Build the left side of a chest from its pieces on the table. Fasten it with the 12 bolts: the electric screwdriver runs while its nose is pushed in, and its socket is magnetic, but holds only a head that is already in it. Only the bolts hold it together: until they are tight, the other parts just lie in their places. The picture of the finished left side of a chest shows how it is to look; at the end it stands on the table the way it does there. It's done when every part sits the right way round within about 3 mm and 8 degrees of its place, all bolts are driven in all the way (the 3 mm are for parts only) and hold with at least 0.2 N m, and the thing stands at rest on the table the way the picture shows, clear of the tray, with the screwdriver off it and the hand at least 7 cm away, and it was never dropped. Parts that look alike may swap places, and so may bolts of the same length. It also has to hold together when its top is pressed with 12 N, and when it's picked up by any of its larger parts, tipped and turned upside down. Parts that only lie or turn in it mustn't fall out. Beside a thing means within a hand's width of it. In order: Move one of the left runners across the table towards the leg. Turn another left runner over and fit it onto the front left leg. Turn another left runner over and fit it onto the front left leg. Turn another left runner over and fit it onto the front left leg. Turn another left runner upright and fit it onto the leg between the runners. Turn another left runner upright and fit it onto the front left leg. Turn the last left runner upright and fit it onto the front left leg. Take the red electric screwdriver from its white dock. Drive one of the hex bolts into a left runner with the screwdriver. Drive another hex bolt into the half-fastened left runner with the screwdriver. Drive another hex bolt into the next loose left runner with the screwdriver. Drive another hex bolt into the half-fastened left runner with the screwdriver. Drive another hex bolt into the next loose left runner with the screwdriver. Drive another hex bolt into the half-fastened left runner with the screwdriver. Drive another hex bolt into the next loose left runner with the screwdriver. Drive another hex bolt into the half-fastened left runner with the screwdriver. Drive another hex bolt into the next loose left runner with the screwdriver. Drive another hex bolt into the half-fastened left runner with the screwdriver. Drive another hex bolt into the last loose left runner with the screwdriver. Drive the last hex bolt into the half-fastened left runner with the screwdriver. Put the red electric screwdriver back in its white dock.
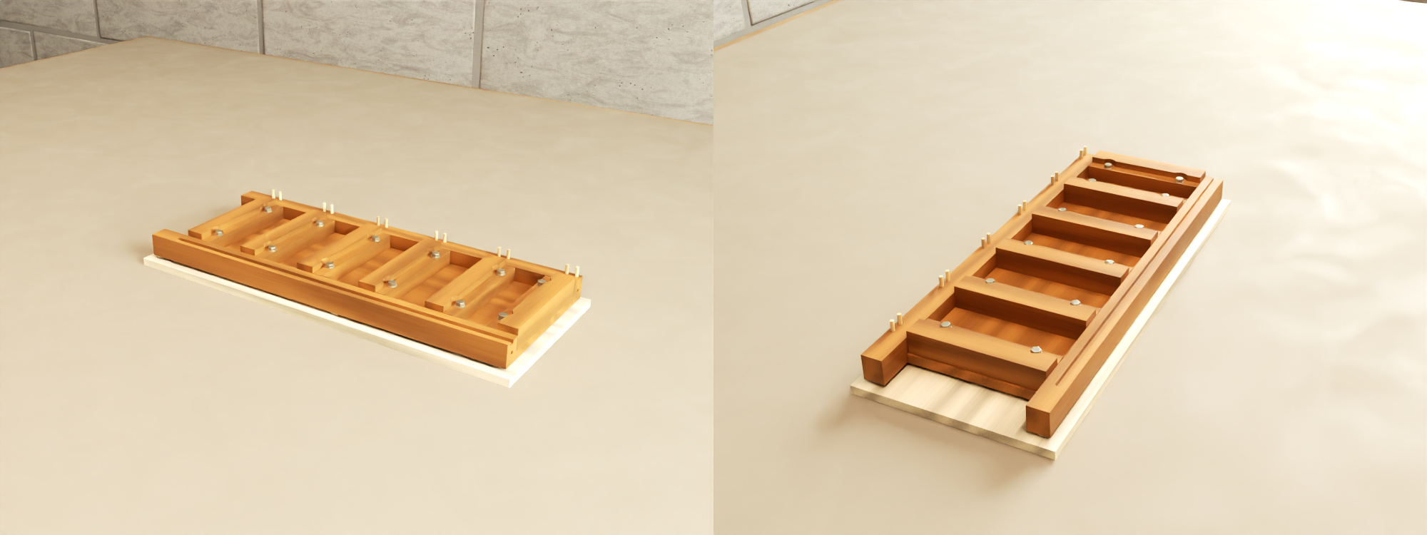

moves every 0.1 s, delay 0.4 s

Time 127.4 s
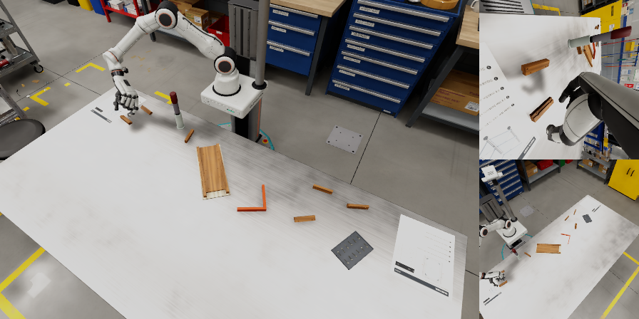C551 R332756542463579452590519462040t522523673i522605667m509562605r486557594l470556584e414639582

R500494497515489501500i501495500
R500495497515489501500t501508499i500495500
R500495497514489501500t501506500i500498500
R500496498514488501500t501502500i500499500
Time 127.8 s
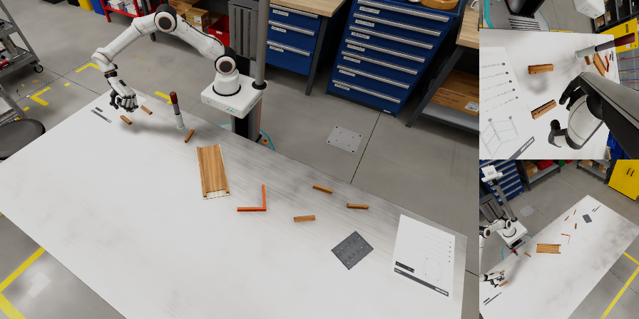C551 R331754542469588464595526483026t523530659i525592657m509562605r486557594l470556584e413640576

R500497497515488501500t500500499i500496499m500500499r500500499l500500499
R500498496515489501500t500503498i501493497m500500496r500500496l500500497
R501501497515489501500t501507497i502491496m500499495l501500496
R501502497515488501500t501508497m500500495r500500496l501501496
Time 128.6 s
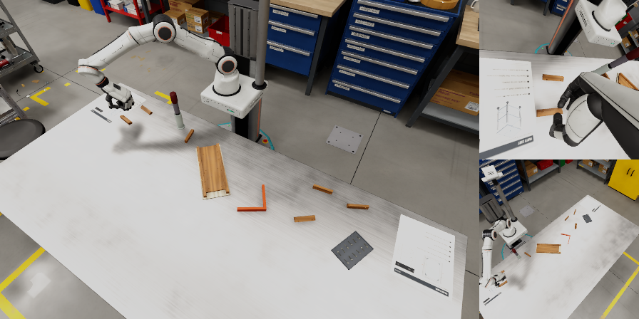C551 R330752542474596494592526530004t524546653i526579655m509562601r486557591l470556582e412646561

R502501497515489502500m499500503r499500502l500500502
R502501498515489502500m499501502
R502504498514489501500l500500503
R502506498514490501500m500501501
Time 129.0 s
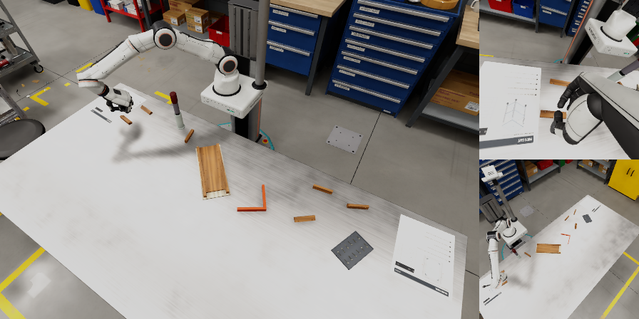C551 R330753541472596510584519551001t525550654i526582656m509561602r486557591l470555582e413649553

R502513498512491501500
R502521499509493501500
R502521500505496501500
R501516500
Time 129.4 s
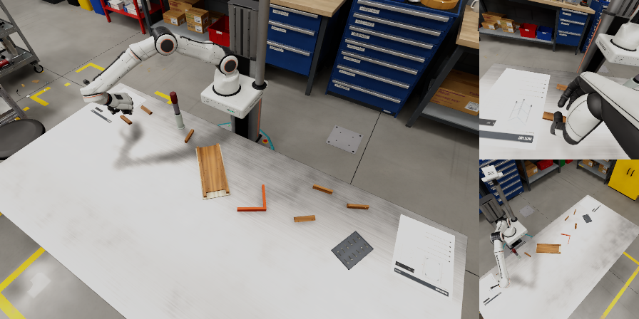C551 R330754541468591525573508568003t524549655i525585657m509561605r486557593l470555584e414653546

R501511500
R501507500500500500500
R501503500
hold
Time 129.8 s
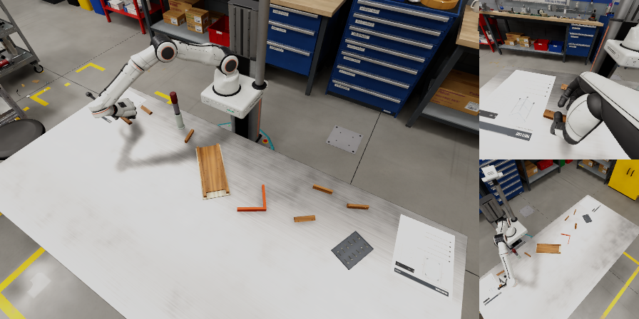C551 R330761541464587533565499576004t524549655i525585657m509562605r485557593l470555585e414658540

hold
hold
hold
hold
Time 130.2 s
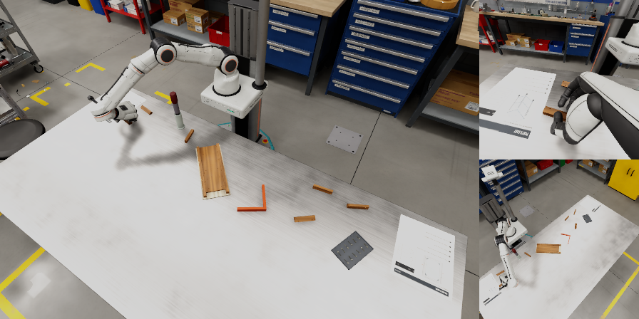C551 R330765540464587534565498576004t524549655i525585657m509562605r485557593l470555585e413661539

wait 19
R500500501
R500502501
R501504501
R501504500500500501500
R501503500
R501503500
R501504501
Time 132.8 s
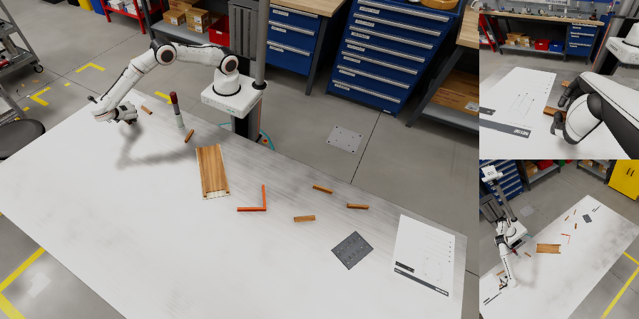C551 R330766541464587533565498576004t524549655i525585657m509562605r485557593l470555585e412661540

R501504501
R501503501
R501503501
R500503501
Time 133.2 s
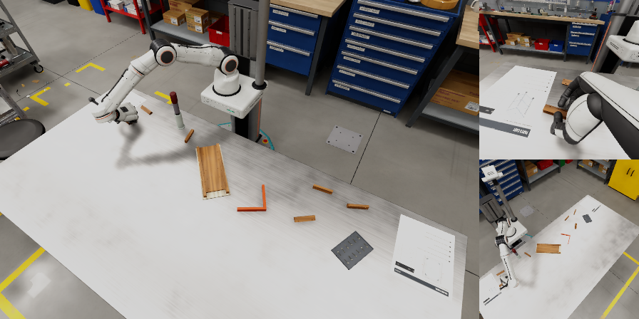C551 R330768540463587534565499576004t524549655i525585657m509562605r485557593l470555585e412662539

hold
R501499500
hold
Ri500500501
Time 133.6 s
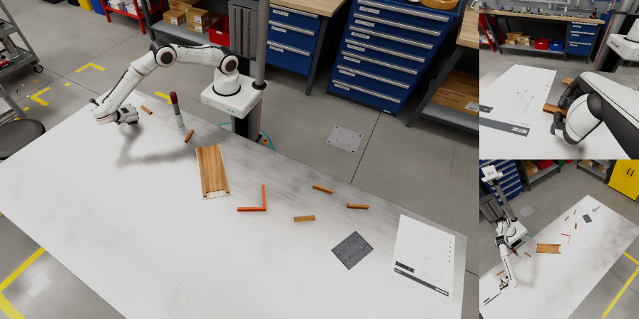C551 R330770541463587534565499576004t524549655i525585657m509562605r485557593l470555585e412663539

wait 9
Ri499501500
hold
hold
hold
hold
Rt500505500i500496501
hold
Ri500495500
Rt501499500i501494500
Rt500499499i500498499
Rt500502498i500498498m500500499l500500499
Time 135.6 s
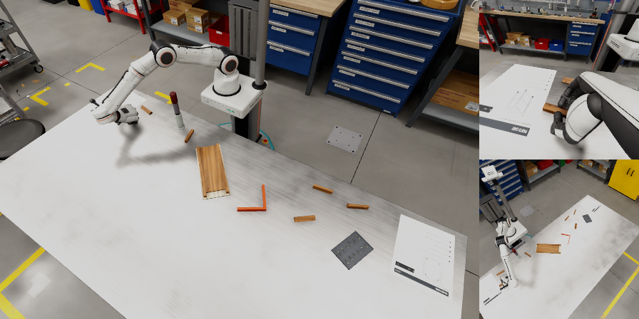C551 R330770541463587534565499576003t524549655i525584656m509562605r485557593l470555585e412663539

Rt500505498i500497498m500500496r500500496l500500496
Rm500500495l501500496
Rm500500495r500500496l501501496
Rm500500495r500500496l501501496
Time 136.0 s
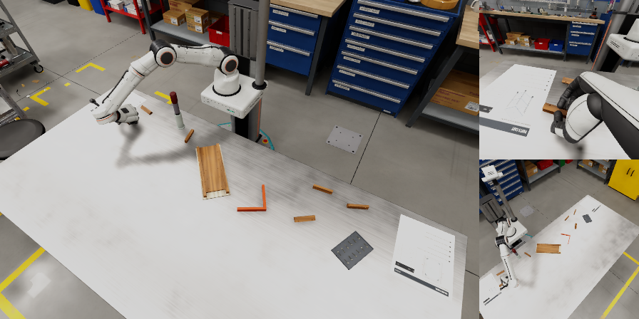C551 R330770541463587534565499576000t524550655i526580657m509562605r485557593l470555585e412663539

Rm500500496r500501496
Rm500500496r500501496l500501497
Rm500500496r500501496l500501497
Rm500500496l500501497
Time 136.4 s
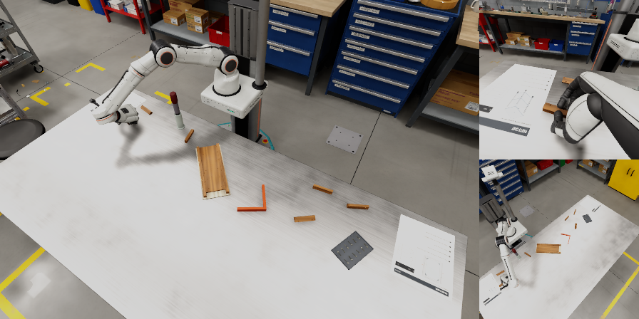C551 R330770541463587534565499576000t524551655i526581657m509562600r486557590l470556581e412663539

Rm500501497r500501497l500501498
Rr500502498
Rm500501499
Rr500502499
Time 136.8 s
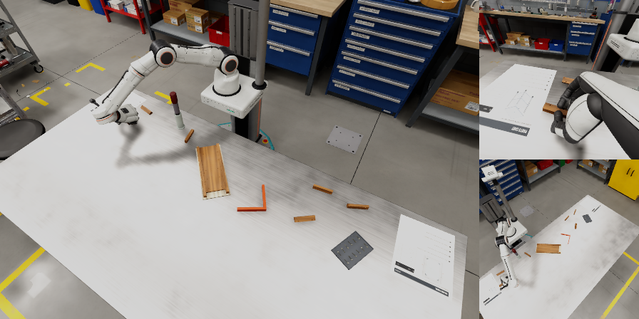C551 R330770541463587534565499576000t524551655i526581657m509562595r486557585l470557576e412663539

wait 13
R501497501
R501490500
R503481498500499500500
R508474493500498500500i501496498
R514474490500498500500
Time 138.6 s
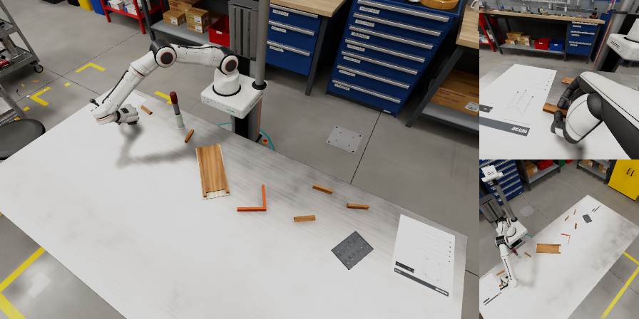C551 R330770541463587534565499576000t524551655i526581657m509563592r486560582l469558574e412663539

R521480486500497500500
R527488482501495500500
R534493476501494500500
R538495472500494499500
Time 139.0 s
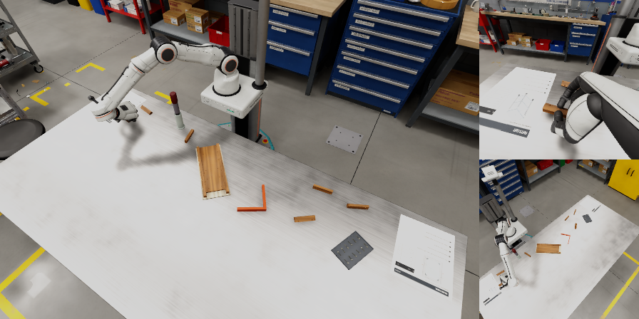C551 R331763539463587533564499577000t524551655i526581657m509563592r486560582l469558574e414658539

R541496471500493499500
R543498471500492499500
R544498472500493499500
R542498472499493499500
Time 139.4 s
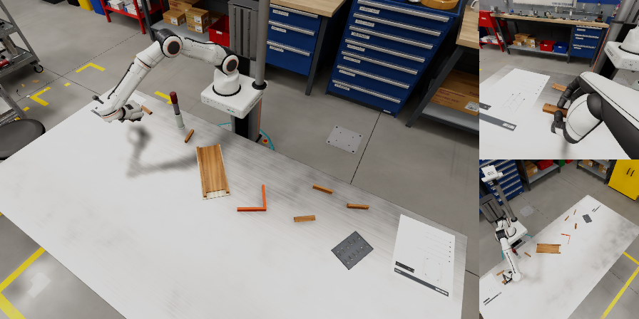C551 R342757530460587530558499581000t524551655i526581657m509563592r486560582l469558574e423649537

R542498470499493499500
R542498470500493499500
R542498470500492499500
R542498471500492499500
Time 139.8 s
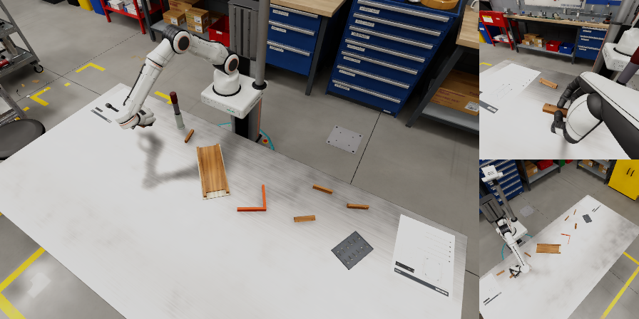C551 R360756517457587526548498588000t524551655i526581657m509563592r486560582l469558574e434642532

R542498471499493499500
R542499472499493499500
R542499471499492499500t501504498
R541499471500492499500
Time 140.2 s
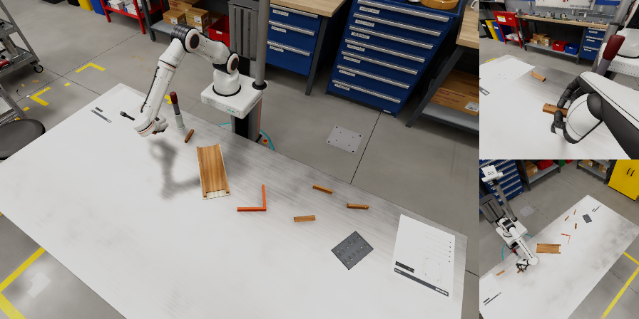C551 R379755502455587520537498593000t524551655i526581657m509563592r486560582l469558574e445639527

R541498470500492499500
R540499471499493499500
R540499471499492498500
R540498471499492498500
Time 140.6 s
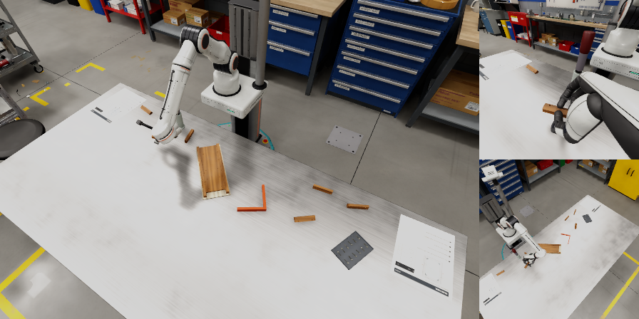C551 R397755489453587514526498597000t524551655i526581657m509563592r486560582l469558574e456638523

R541497471499492499500
R540497470499492499500
R539498470499492499500
R539500470500492499500
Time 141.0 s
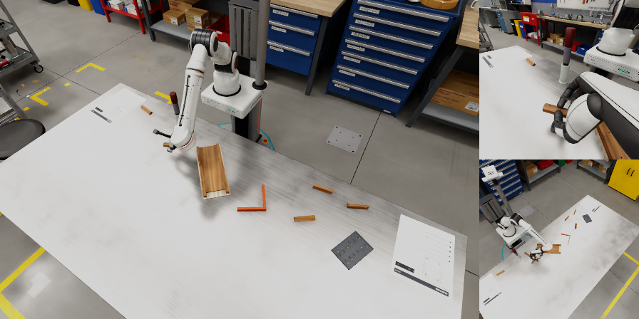C551 R415755474452587509514498599000t524551655i526581657m509563592r486560582l469558574e466639518

R540500470499492499500
R539499471499492500500
R540498472499492500500
R539498473499492499500
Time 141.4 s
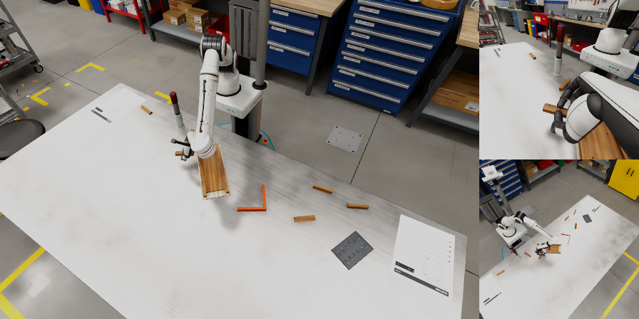C551 R433754460452588503503498600000t524551655i526581657m509563592r486560582l469558574e475643513

R536498474499492499500
R532499476499493499500
R526503480499494500500
R520507485499496500500
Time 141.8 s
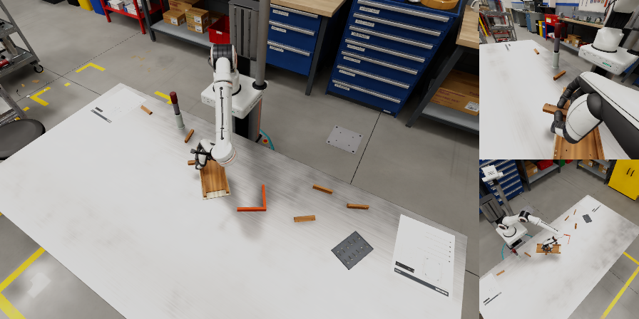C551 R451754446452588498491498600000t524551655i526581657m509563592r486560582l469558574e485650508

R511511491499497500500
R505512496
R502510499
R500506500
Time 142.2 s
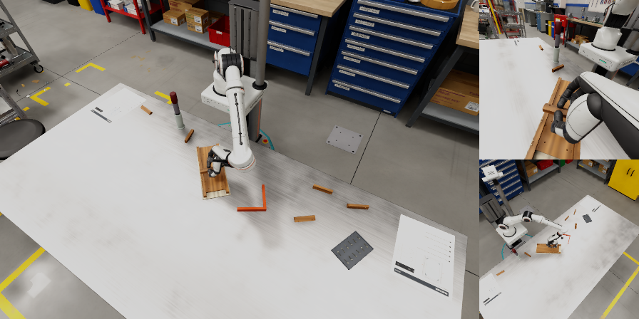C551 R466754435453588493481498598000t524551655i526581657m509563592r486560582l469558574e493659504

hold
Rt501503499
hold
hold
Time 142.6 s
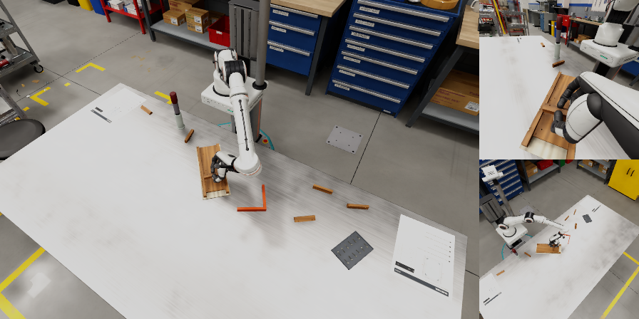C551 R470759432453588492479498598000t524551655i526581657m509563592r486560582l469558574e495664502

hold
hold
hold
hold
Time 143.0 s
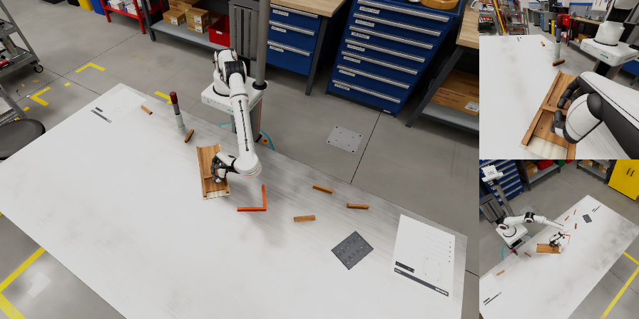C551 R470760432454588491478499598000t525551655i526580657m509563592r486560582l469558574e495664502

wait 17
R500502502499500499500
R500506502
R500508503
R500507502500499499500
R499504501
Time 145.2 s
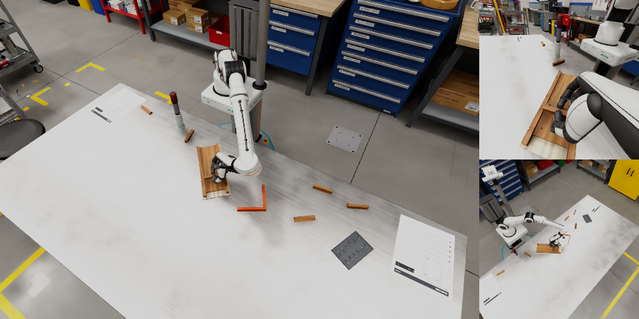C551 R470760432454588491478499598000t525551655i526580657m509563592r486560582l469558574e495664502

R497501501
R497501501499500501500
R499501501499500503500
R500502501499500504500
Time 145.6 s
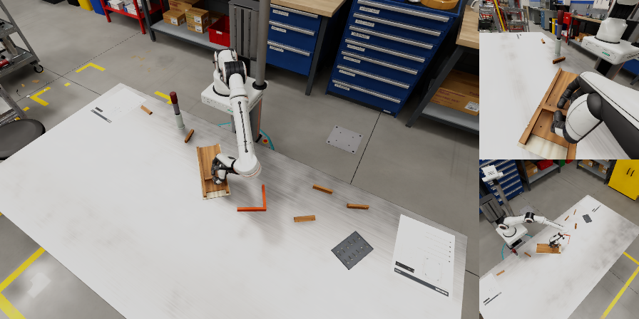C551 R470764432455589490478499597000t525551655i526580657m509563592r486560582l469558574e495665502

R499503501
R499503501499500501500
R500503501
R500502501
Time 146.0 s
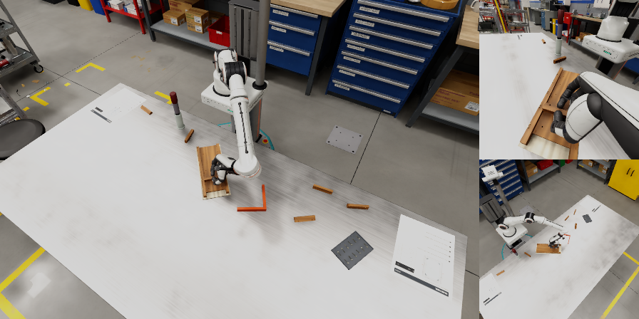C551 R469764432452587489478500597000t525551655i526580657m509563592r486560582l469558574e495665501

R500500501500500500500
Rt500504498
R500500501
hold
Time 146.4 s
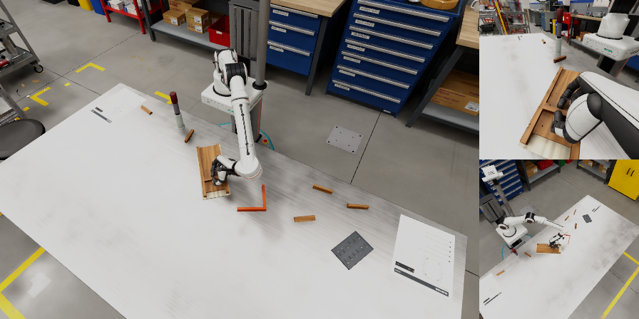C551 R469766432451586489478500598000t525551655i526580657m509563592r486560582l469558574e496666501

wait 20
Rt500502499i500498499
Rt501500500i500499500
Rt500499500i500501500
Rt500498500i500502500
Rt500497500i500503500
hold
Rt500499500
hold
Rt500501500i499502501
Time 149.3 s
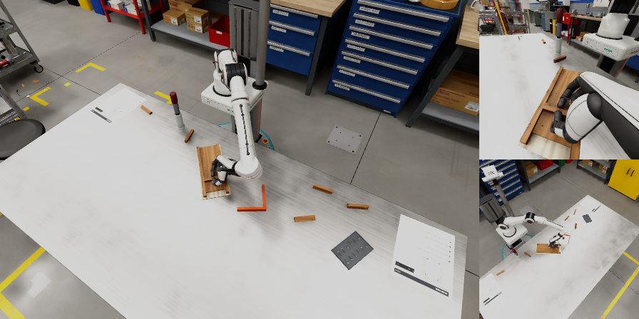C551 R469766432451586489478500597000t525550655i526581656m509563592r486560582l469558574e496667501

hold
hold
Ri500502501
hold
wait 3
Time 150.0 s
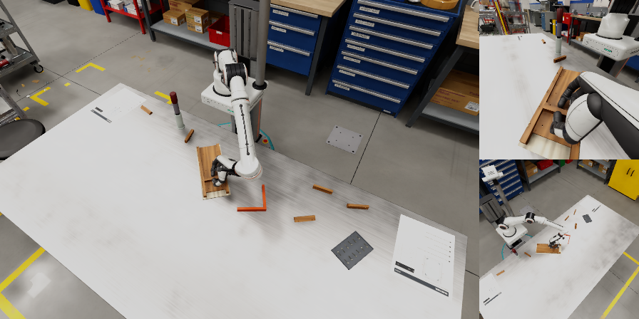C551 R469766432451586489478500597003t525549655i526583656m509563592r486560582l469558574e496667501

Ri499502502
hold
hold
hold
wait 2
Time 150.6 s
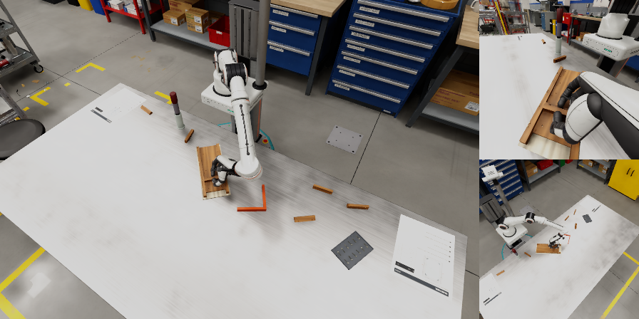C551 R469766432451586489478500597003t525549655i526583656m509563592r486560582l469558574e496667501

Ri500502501
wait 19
Ri499503501
hold
hold
hold
Ri500502502
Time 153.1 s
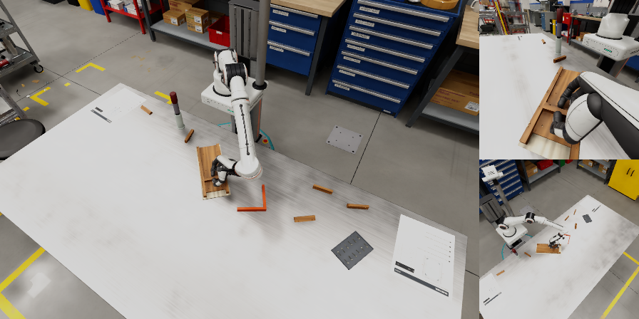C551 R469766432451586489478500597003t525549655i526583657m509563592r486560582l469558574e496667501

hold
Ri500501502
hold
hold
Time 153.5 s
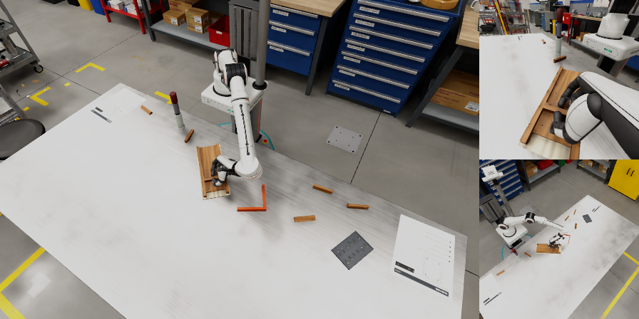C551 R469766432451586489478500597004t525549655i525584656m509563592r486560582l469558574e496667501

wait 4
Ri500502501
R499497501
R498491501500498500500
R497485499499495499500i500501500m500500501r500500501
R496483497500489498500i500499499m500499507r500500504l500500503
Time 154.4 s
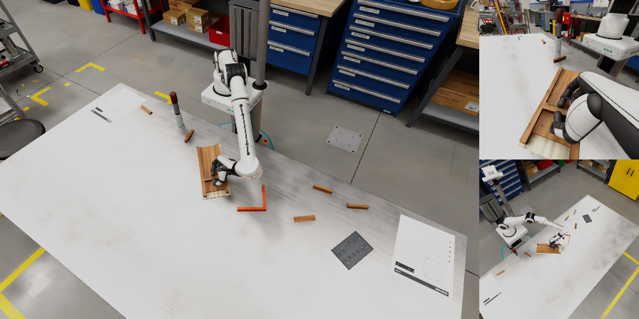C551 R469766432451586489478500598003t525549655i526583657m509563592r486560582l469558574e496667501

R494484495502485499500t499500500m500499510r500499505l500500505
R494486495504483499500m500499510
R493489494504483499500m500500507r500499503l501498506
R493490494504483499500r500500503
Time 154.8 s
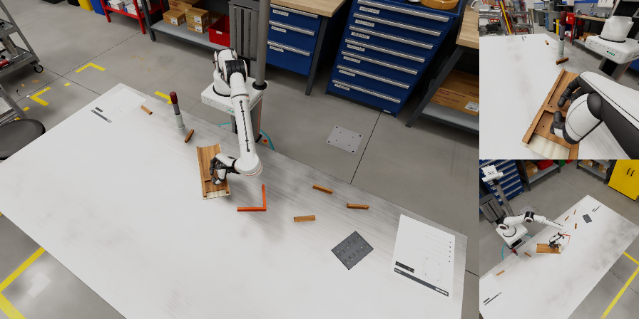C551 R468762431452587486472501596004t525549655i526585658m509563592r486560582l469558575e496663502

R494491494505482499500t500496500i499504500r500500503l501498504
R495492494505482499500t500491500i498509500r500500503
R496493495504482500500t499485501i498514499m499500501r499500503l500499502
R496493494504482500500t498483505i497516505
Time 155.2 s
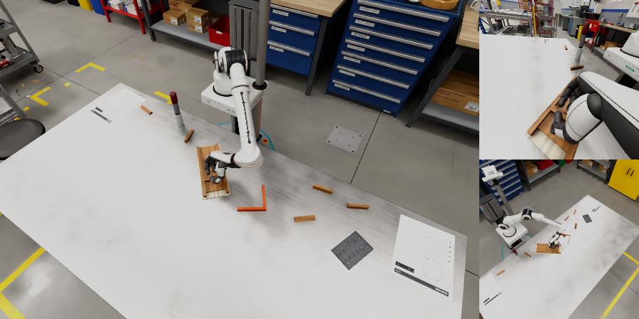C551 R466757427460589478445496584003t524549655i526584657m509562604r486559588l470557582e496653507

R496492494505483500500t495484513i497517515r500499502
R496493495505483500500t498485518i498517520
R497494496505483500500t503484516i500513514r500499501
R497493497505483500500t502485508i500515506r500499501
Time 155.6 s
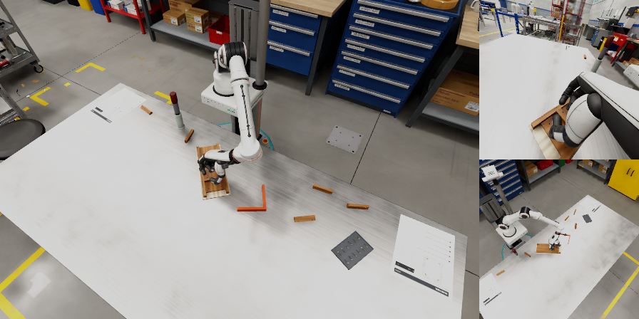C551 R465755425467591475426492567020t524538656i524596657m509562605r486559591l470555584e495648511

R497493497506482501500t500482503i500517502
R497494498506483501500t499485500i500516500
R497494500506483501500t500488500i500510500
R495493502506483501500t499494500
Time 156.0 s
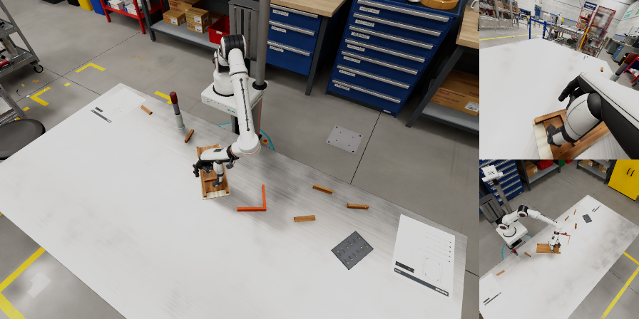C551 R464752422475594475410487541055t524514676i522619678m508562605r486557593l469555585e494641516

R491492508506484501500
R481491522507487501500
R472488535507490501500
R468487540507492501500
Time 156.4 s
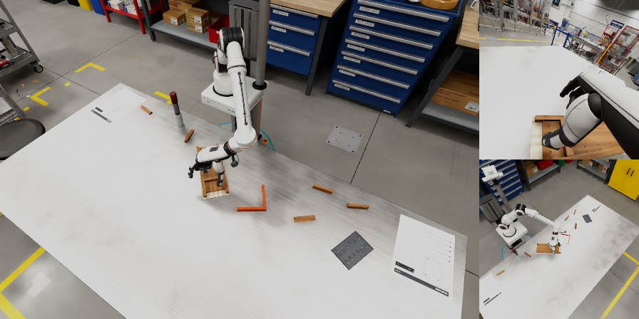C551 R463750421479595478403483517078t523499677i521635678m508562605r486557594l469555585e493637519

R467487540507493501500
R469488539507493501500
R469488540506493501500
R469488541505494501500
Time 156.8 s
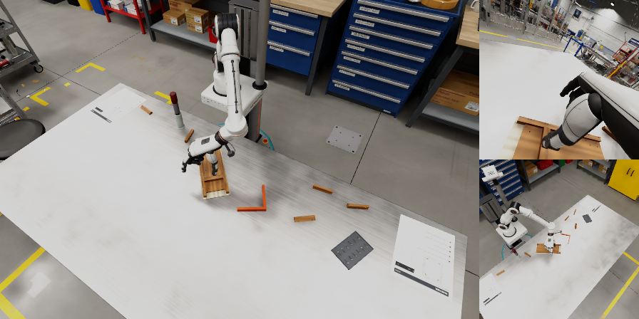C551 R454746432482597485402481496080t521498677i521635678m508562605r486557594l469555585e488628529

R467488541505494501500
R469488537506491501500
R473489532506488502500
R478489525506485503500
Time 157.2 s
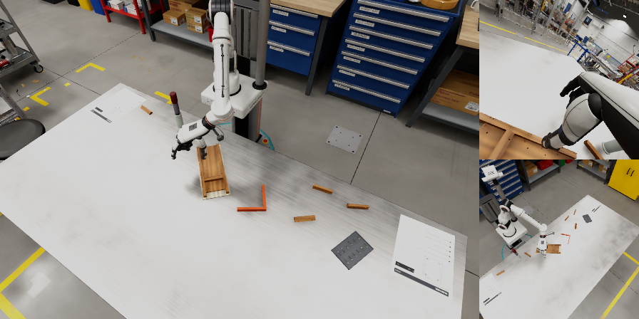C551 R441742450483598492403481483080t521498677i521635678m508562605r486557594l469555585e482618544

R481489519506484503500
R483488517505484503500
R483487519505483504500
R481487520505483505500
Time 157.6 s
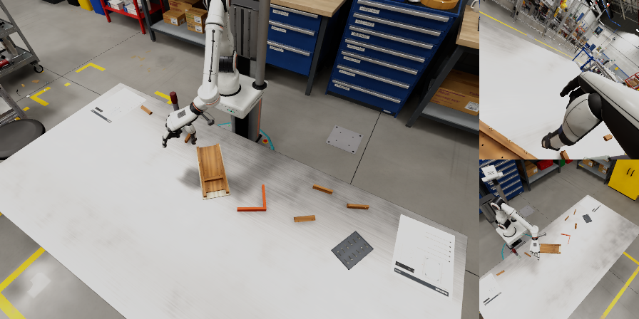C551 R427737467481598498409482462080t521498677i521635678m508562605r486557594l469555585e478611564

R479487521504484505500
R479487522504484506500
R478486523504484507500
R476485525504485508500
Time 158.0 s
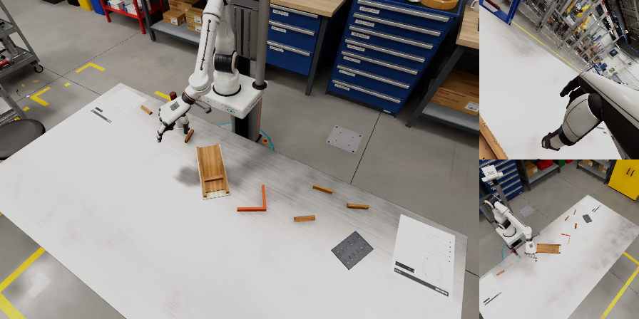C551 R419731476476597501424482438080t521498677i521635678m508562605r486557594l469555585e479609577

R477486525503487507500
R487492515502493504500
hold
R500500500
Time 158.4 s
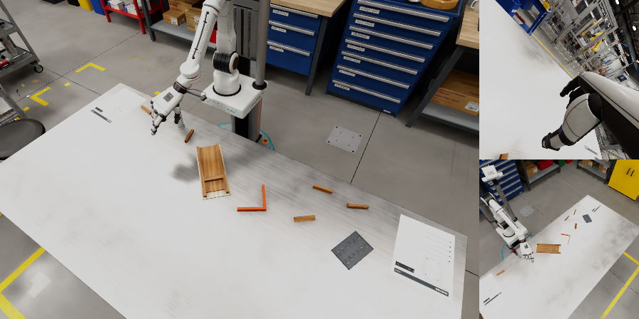C551 R410726484468595500441480422080t521498677i521635678m508562605r486557594l469555585e483609587

hold
hold
hold
R489494510498498501500
